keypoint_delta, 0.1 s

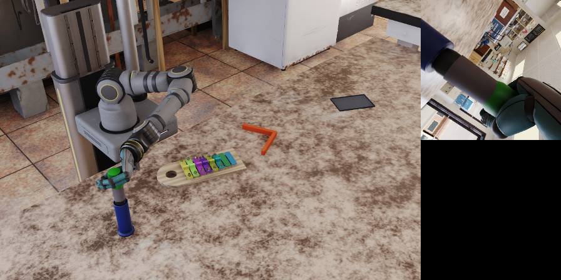R -305 768 901, -84 12 -54, 52 -13 -84, 0, tips 12 37 101, 18 42 103, 3 39 101. Base. Camera 967, -2 58 82, 100 3 0

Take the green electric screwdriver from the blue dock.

R500493500499500499499500499t504517492i498480488m501496498
